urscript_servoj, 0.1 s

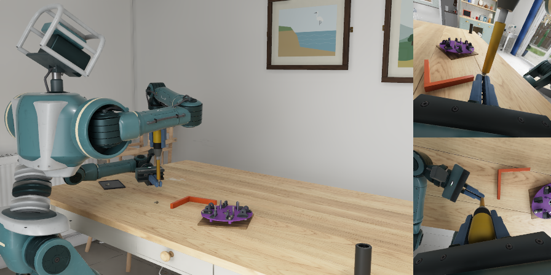R joints 95 9 -80 82 -87 101 50, 462 18 241, 1 1 -100, 41 -91 0, 36. L joints 36 12 -24 63 101 -96 92, 468 27 82, -34 -92 -21, -94 35 0, 4. Torso joints 345. Base. Camera -783 -1405 543, 72 68 -14, 68 -73 0
servoj([1.6535, 0.1642, -1.3965, 1.4393, -1.5232, 1.7588, 0.8661]) # right
rq_move(172) # right
servoj([0.6342, 0.2103, -0.4112, 1.0953, 1.7648, -1.6774, 1.6072]) # left
rq_move(246) # left
set_torso([0.345])
set_base([0.000, 0.000, 0.0000])

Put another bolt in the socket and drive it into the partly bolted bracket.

servoj([1.6552, 0.1640, -1.3954, 1.4398, -1.5224, 1.7603, 0.8670]) # right
rq_move(255) # right
servoj([0.6295, 0.2134, -0.4095, 1.1067, 1.7666, -1.6772, 1.6133]) # left
rq_move(255) # left
